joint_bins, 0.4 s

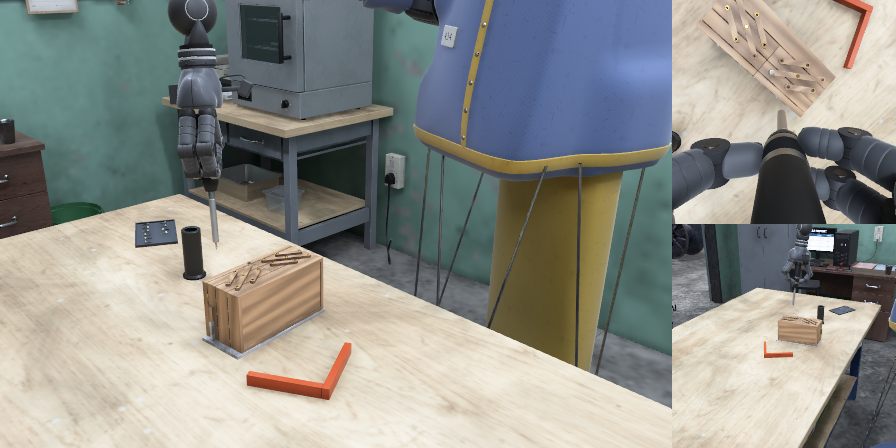R joints 105 20 -100 106 -71 11 114, 707 82 274, 2 18 -98, 44 88 17, 17, tips 0 -24 159, 15 18 160, -15 13 159. Torso joints 704. Base. Camera 939 1100 593, -39 -85 -37, -91 41 0

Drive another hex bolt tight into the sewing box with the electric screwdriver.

143 82 111 102 127 140 144 5 128 128 128 128 128 128 128 128 128 127 128 128 128
